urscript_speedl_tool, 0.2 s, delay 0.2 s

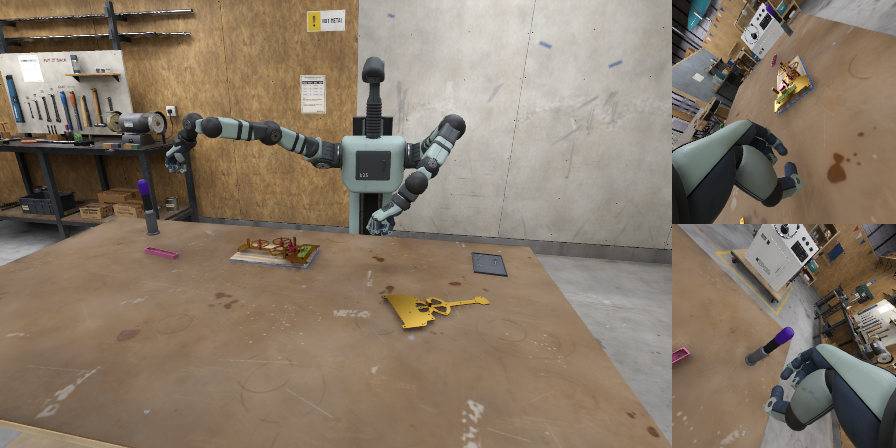R -569 274 1290, 1 100 0, -91 1 41, 5, tips 15 27 90, 15 53 92, 6 37 62, -9 34 55. L 140 436 1087, -4 100 0, 98 4 17, 6, tips 15 -27 90, 15 -53 92, 6 -37 62, -9 -34 55. Base. Camera 526, 0 34 94, 100 0 0

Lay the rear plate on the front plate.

speedl(in_tool([-0.002, 0.000, -0.001, 0.00, 0.00, 0.00]), a=5) # right
rq_move(239) # right
set_thumb([0.000, 0.000, 0.000]) # right
set_index([0.000, 0.000, 0.000]) # right
set_middle([0.000, 0.000, 0.000]) # right
set_ring([0.000, 0.000, 0.000]) # right
speedl(in_tool([0.000, 0.000, 0.000, 0.00, 0.00, 0.00]), a=5) # left
rq_move(237) # left
set_thumb([0.000, 0.000, 0.000]) # left
set_index([0.000, 0.000, 0.000]) # left
set_middle([0.000, 0.000, 0.000]) # left
set_ring([0.000, 0.000, 0.000]) # left
set_base([0.022, 0.290, 0.00])
